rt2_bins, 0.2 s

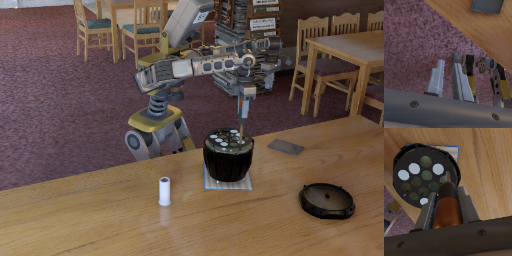R 511 -210 318, 0 0 -100, 77 -64 0, 31. L 376 309 243, 0 0 -100, -9 -100 0, 14. Base. Camera 1213 -1585 991, -50 75 -44, 82 57 2

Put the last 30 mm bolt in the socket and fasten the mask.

0 128 128 126 128 128 128 255 128 128 128 128 128 128 222 128 128 128
